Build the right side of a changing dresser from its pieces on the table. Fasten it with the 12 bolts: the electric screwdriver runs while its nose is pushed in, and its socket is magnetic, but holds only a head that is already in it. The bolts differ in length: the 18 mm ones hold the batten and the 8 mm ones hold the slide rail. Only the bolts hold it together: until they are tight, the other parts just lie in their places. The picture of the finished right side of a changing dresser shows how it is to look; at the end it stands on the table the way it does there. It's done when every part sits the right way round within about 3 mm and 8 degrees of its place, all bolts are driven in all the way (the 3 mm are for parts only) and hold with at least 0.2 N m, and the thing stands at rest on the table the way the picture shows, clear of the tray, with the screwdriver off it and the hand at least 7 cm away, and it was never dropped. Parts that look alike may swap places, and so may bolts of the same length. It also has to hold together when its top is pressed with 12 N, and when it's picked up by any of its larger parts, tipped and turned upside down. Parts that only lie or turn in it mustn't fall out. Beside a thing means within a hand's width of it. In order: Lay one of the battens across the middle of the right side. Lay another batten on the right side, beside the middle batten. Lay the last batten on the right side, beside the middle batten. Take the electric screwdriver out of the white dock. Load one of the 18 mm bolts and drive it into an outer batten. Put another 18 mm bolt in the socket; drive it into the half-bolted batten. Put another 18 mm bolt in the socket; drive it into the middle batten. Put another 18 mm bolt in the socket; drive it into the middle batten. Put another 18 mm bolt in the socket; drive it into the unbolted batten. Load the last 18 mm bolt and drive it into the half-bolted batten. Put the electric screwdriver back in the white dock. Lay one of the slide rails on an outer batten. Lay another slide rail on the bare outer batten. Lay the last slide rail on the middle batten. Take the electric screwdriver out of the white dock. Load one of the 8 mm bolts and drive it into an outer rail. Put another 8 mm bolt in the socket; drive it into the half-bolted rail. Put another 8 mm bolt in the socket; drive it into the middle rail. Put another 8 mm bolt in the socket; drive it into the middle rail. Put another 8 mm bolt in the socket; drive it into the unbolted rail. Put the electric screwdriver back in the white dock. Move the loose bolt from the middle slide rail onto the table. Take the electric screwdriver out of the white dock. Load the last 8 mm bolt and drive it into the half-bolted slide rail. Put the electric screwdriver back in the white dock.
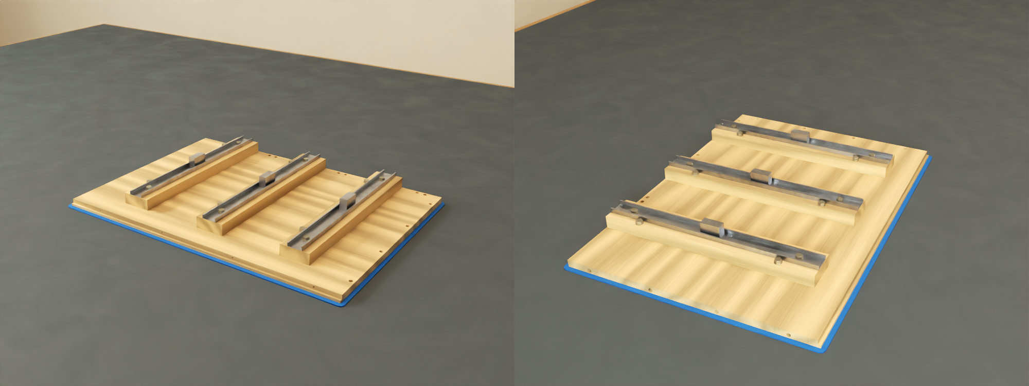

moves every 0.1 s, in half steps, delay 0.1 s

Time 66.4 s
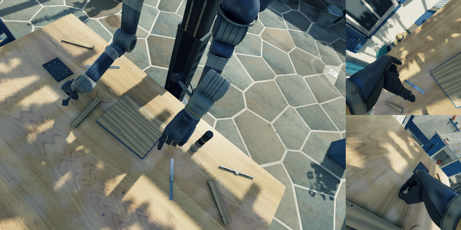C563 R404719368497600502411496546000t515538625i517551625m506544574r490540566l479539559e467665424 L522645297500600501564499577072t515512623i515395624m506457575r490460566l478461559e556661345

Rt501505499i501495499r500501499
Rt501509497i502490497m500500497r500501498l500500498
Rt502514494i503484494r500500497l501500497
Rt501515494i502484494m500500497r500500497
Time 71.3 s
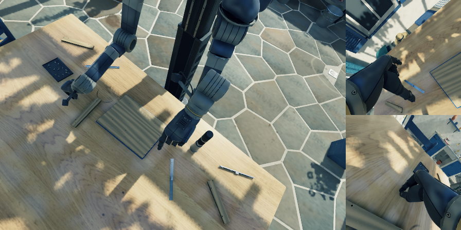C563 R404719368497600502411496546000t512543624i519550625m506544568r490541560l479540555e467665424 L522645297500600501564499577072t515512623i515395624m506457575r490460566l478461559e556661345

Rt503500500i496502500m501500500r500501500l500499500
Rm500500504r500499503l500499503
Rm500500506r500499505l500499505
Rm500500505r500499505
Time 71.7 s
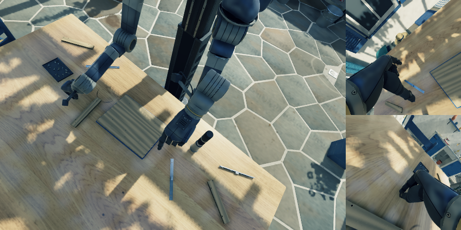C563 R404719368497600502411496546000t511539625i517549625m507544569r490541561l478540555e467665424 L522645297500600501564499577072t515512623i515395624m506457575r490460566l478461559e556661345

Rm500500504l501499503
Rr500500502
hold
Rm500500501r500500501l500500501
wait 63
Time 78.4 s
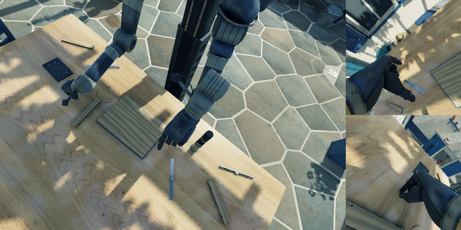C563 R404719368497600502411496546000t511539625i517549625m506543574r490540566l479539560e467665424 L522645297500600501564499577072t515512623i515395624m506457575r490460566l478461559e556661345

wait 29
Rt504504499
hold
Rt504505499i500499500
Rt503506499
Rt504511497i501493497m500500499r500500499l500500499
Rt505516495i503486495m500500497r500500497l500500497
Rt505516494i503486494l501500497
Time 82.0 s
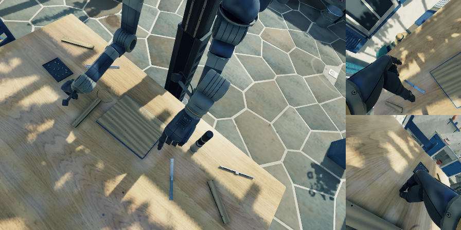C563 R404719368497600502411496546000t511541624i517551625m506543574r490540566l479539560e467665424 L522645297500600501564499577072t515512623i515395624m506457575r490460566l478461559e556661345

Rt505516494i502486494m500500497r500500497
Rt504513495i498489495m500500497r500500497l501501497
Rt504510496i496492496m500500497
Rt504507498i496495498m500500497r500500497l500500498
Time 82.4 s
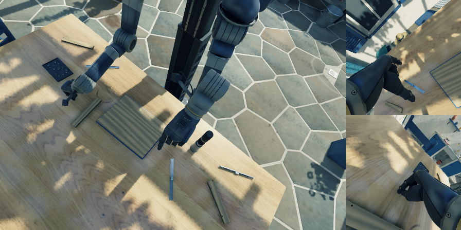C563 R404719368497600502411496546000t513551621i523543623m506544570r490540562l479539556e467665424 L522645297500600501564499577072t515512623i515395624m506457575r490460566l478461559e556661345

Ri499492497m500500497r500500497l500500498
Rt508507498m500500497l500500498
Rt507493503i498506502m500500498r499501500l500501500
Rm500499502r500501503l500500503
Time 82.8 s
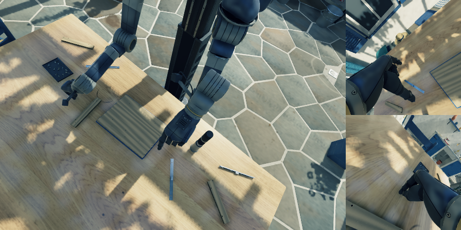C563 R404719368497600502411496546000t508550622i518544623m506544568r490540559l479540553e467665424 L522645297500600501564499577072t515512623i515395624m506457575r490460566l478461559e556661345

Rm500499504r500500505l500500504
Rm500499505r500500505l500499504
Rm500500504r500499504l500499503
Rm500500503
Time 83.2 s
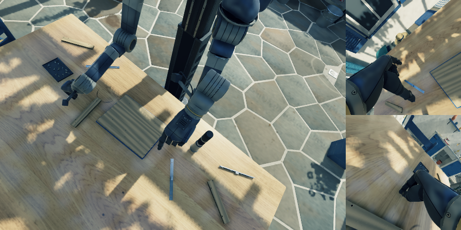C563 R404719368497600502411496546000t507547622i517546624m506543571r490541563l479540557e467665424 L522645297500600501564499577072t515512623i515395624m506457575r490460566l478461559e556661345

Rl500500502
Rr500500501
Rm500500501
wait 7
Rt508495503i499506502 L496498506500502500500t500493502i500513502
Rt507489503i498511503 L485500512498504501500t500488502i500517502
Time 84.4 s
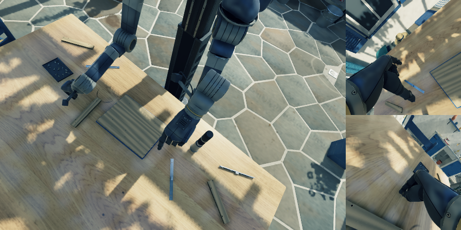C563 R404719368497600502411496546000t507547622i517546624m506543574r490540566l479539560e467665424 L522645297500600501564499577072t515512623i515395624m506457575r490460566l478461559e556661345

R501498502t507482503i497520503 L467504520496510499500t500489501i500515501
R501496502t507480502i497521502 L446512532493520498500t500489500i500511500
R501486504t507484501i498518501 L430522542491528499500t500491499i500511500
R501468504 L423532547491534499500t500490500i500510500
